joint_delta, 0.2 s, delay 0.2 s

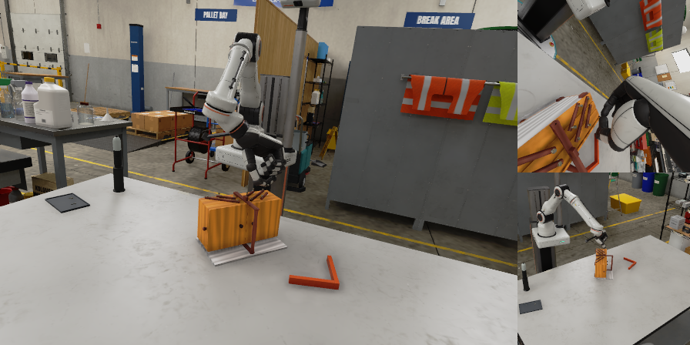R joints -26 36 89 -109 -96 37, 480 390 186, 7 48 -88, -99 13 -1, 0, tips 24 55 154, 27 76 156, 9 62 101, -14 58 89, -30 56 81. Torso joints 532. Base. Camera 1247 837 503, -81 -51 -30, -56 82 10

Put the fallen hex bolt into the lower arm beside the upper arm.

R494512496496501496501t500500500i500499500m500500500r500500500l500500500 B500500500
